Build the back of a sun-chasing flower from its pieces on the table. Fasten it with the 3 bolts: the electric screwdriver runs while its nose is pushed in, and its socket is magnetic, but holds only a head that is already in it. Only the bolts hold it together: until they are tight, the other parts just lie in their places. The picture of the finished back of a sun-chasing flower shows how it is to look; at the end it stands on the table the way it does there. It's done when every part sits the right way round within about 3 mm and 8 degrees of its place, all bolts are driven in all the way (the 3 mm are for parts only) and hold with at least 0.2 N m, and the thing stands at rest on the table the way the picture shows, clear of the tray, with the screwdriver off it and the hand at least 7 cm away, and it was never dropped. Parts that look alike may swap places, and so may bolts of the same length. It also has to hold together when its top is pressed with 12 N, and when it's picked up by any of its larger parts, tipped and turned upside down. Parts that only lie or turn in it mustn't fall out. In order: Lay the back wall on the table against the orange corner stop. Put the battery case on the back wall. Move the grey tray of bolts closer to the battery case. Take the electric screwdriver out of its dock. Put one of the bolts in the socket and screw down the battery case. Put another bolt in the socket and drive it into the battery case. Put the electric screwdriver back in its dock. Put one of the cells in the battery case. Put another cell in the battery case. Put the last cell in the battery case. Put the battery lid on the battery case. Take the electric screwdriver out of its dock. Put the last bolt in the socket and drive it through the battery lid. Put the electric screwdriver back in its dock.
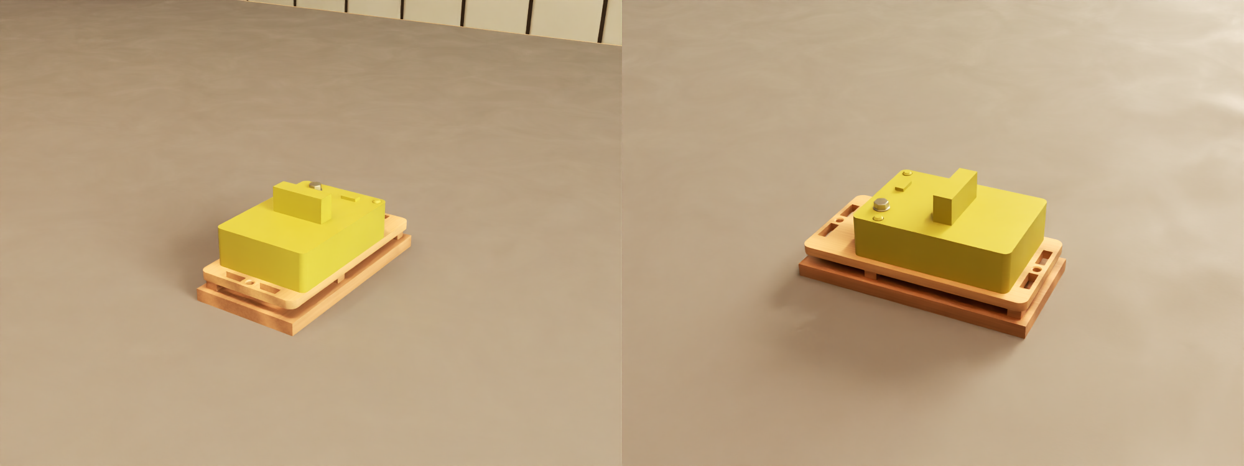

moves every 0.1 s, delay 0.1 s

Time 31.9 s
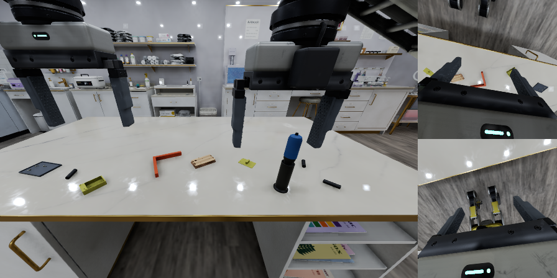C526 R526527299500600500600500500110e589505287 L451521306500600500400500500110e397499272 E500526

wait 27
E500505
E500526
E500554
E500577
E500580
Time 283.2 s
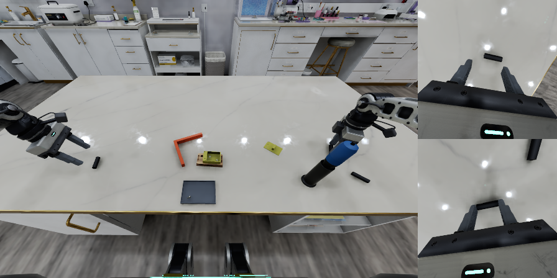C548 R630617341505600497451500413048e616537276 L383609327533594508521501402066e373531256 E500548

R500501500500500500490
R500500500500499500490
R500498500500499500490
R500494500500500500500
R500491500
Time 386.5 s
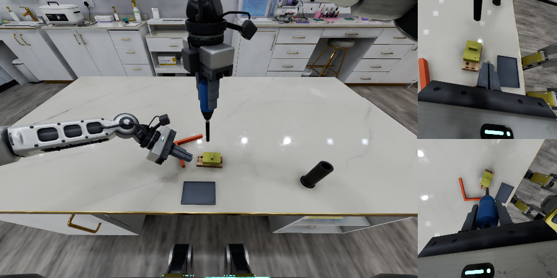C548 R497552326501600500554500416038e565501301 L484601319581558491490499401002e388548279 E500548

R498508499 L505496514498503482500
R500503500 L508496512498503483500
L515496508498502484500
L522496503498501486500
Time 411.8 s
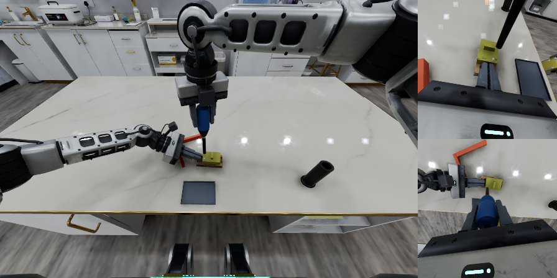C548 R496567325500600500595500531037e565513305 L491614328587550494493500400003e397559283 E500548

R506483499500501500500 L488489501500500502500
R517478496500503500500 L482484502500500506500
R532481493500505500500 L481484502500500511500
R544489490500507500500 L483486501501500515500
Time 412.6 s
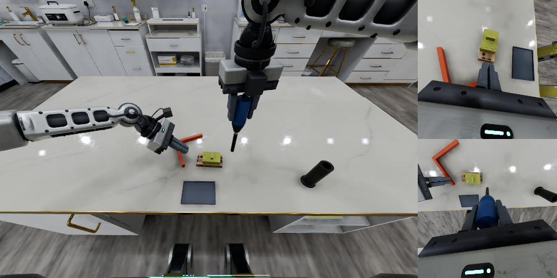C548 R522558320499600501599500516037e588509297 L478604329567574496493500400003e392541285 E500548

R550496490500509499500e540502472 L474479497501500515500e494470496
R550496491500509499500 L469470495500500511540
R551496491500509500500 L468468493500500507540
R553497491499509500500 L472471492500501503539
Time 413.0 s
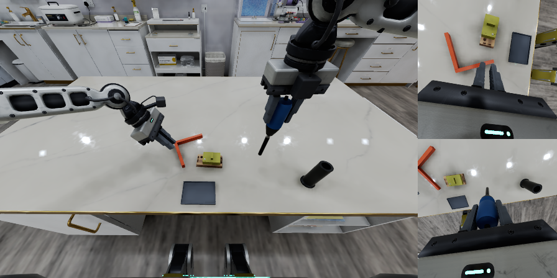C548 R544557316500600500600500502037e606511285 L466594328551586497494500400027e388529283 E500548

R553496490499509499500 L479477493
R551496489500509499500 L487485496
R550495489500509500500e524509460 L494493498
R551495489500509500500 L498498499
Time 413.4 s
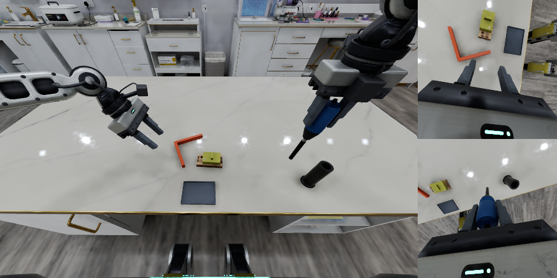C548 R566556311500600500599500489037e619517269 L459585326550587497493500400051e383526275 E500548

R547495489500509499500
R541496490500508499500
R532497493500506500500
R522498496500504500500
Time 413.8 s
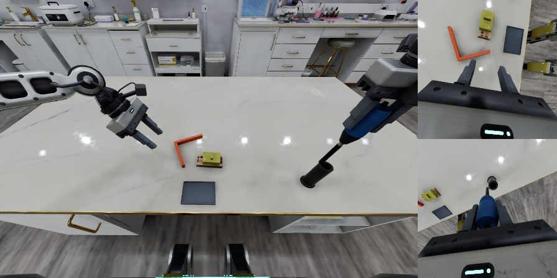C548 R585555307500600500597500476037e626522253 L458585325550586496493500400051e382526275 E500548

R511499499
R504499500
hold
hold
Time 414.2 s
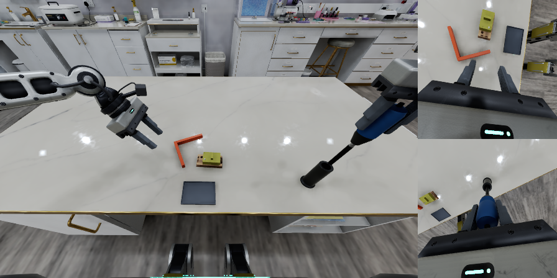C548 R590554306500600500597500474037e628523249 L458585325550586496493500400051e383526275 E500548

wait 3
R499504500
R499509500
R501518499
R502525499
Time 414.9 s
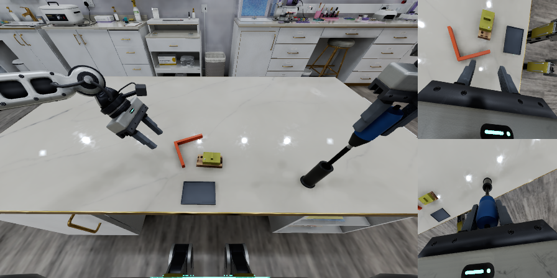C548 R590557306500600500597500474037e628524249 L458585325550587496493500400051e383526275 E500548

R501529499
R500530500
R500530501
R500529500
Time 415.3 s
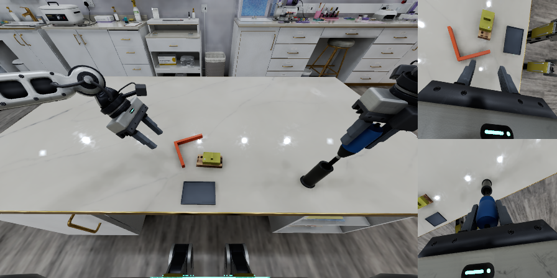C548 R590569306500600500597500474037e629527246 L458585325550587496493500400051e383526275 E500548

R500522500
R499515500
R499507501
hold
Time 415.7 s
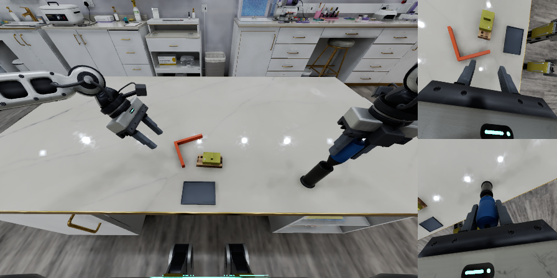C548 R590579306500600500597500474037e629529245 L458585325550587496493500400051e382526275 E500548

hold
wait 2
R499500500
R499503500
R500506499
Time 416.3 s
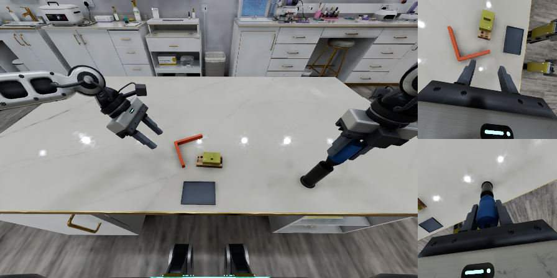C548 R590580306500600500597500474037e629529246 L458585325550587496493500400051e383526275 E500548

R500507499
R499506500
R499506500
R499504500
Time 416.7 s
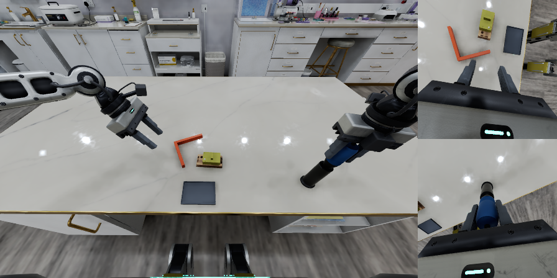C548 R590583306500600500597500474037e629529246 L458585325550587496493500400051e382526275 E500548

hold
R500499500
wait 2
R500500500500500500527
hold
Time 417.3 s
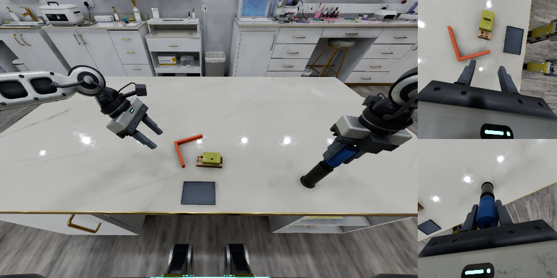C548 R589584306500600500597500474037e629529246 L458585325550587496493500400051e383526275 E500548

hold
R500500500
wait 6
R500497500
R499492500
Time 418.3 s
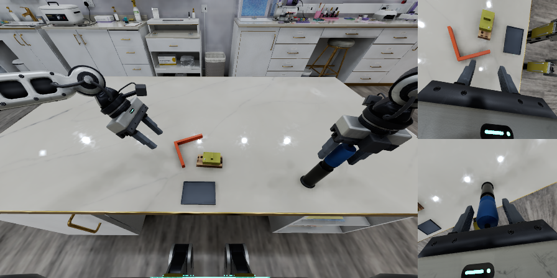C548 R589584306500600500597500474064e629529246 L458585325550586496493500400051e383526275 E500548

R499483500
R499474499
R501467499
R501463499
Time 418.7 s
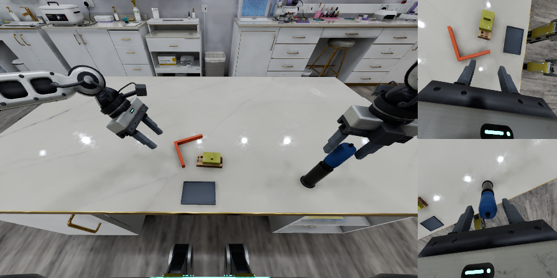C548 R589576306500600500597500474064e629528246 L458585325550586496493500400051e383526275 E500548

R501464499
R501468499
R500477500
R499486501e499493504
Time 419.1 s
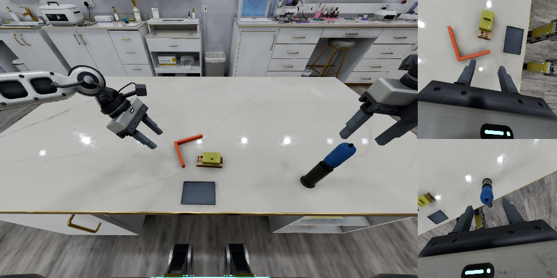C548 R590561306500600500597500474064e628526248 L458585325550586496493500400051e383526275 E500548

R499493500
hold
hold
hold
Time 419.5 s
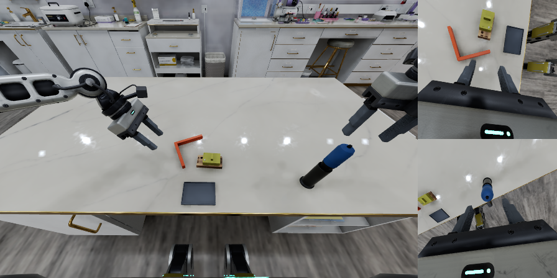C548 R589560306500600500597500474064e628525249 L458587325550587496493500400051e383526275 E500548

hold
hold
hold
hold
